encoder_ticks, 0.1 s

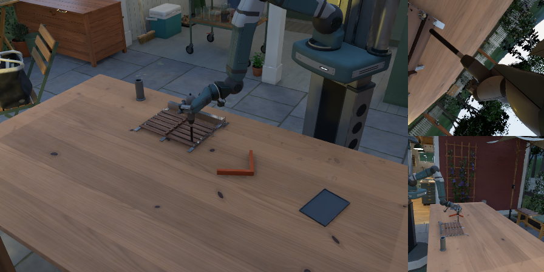R joints 9 58 113 -71 -89, 673 -127 174, 68 -71 -16, 71 70 -10, 0, tips 35 62 103, 20 36 70, 6 35 70. Torso joints 710. Base. Camera 1239 1015 880, -43 -71 -55, -85 52 -1
2146,2713,3334,1245,1032,0,35,62,103,20,36,70,6,35,70,710,0,0,2048

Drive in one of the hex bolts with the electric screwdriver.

2146,2699,3362,1231,1034,0,34,65,102,20,46,58,5,44,56,711,0,0,2048
